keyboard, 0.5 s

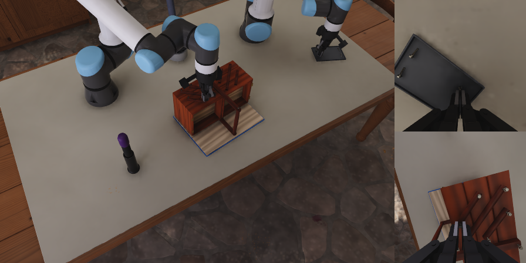R 32 914 766, 0 100 0, -36 0 93, 5. L 613 1090 1193, 0 100 0, -73 0 -68, 2. Camera 1119, 0 83 55, 100 0 0

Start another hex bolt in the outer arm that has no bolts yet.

R> r1 s1 e42 x5 L> x1
